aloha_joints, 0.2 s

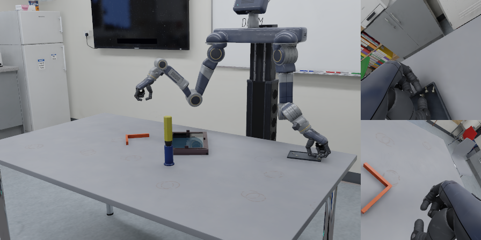R joints 59 30 -20 105 12 -96 2, 423 -489 188, 0 0 -100, 82 -57 -1, 8, tips 17 30 107, 18 63 108, 7 43 74, -10 40 66, -21 39 60. L joints 61 6 -34 92 -36 -87 75, 332 484 5, -1 6 -100, 22 -97 -6, 4, tips 18 -33 106, 18 -61 107, 6 -44 74, -10 -40 66, -22 -39 60. Torso joints 586. Base. Camera 1988 941 602, -78 -58 -24, -59 80 -2
[1.064, 0.106, -0.600, 1.613, -0.624, -1.519, 1.308, 0.04, 0.018, -0.033, 0.106, 0.018, -0.061, 0.107, 0.006, -0.044, 0.074, -0.010, -0.040, 0.066, -0.022, -0.039, 0.060, 1.037, 0.527, -0.352, 1.834, 0.209, -1.676, 0.035, 0.09, 0.017, 0.030, 0.107, 0.018, 0.063, 0.108, 0.007, 0.043, 0.074, -0.010, 0.040, 0.066, -0.021, 0.039, 0.060, 0.586, 0.000, 0.000, 0.000]

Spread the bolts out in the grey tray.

[1.064, 0.104, -0.599, 1.608, -0.626, -1.512, 1.312, 0.04, 0.018, -0.033, 0.105, 0.018, -0.060, 0.107, 0.006, -0.043, 0.074, -0.010, -0.040, 0.066, -0.021, -0.040, 0.059, 1.037, 0.527, -0.352, 1.834, 0.209, -1.676, 0.035, 0.09, 0.017, 0.030, 0.107, 0.018, 0.063, 0.108, 0.007, 0.043, 0.074, -0.010, 0.040, 0.066, -0.021, 0.039, 0.060, 0.586, 0.000, 0.000, 0.000]
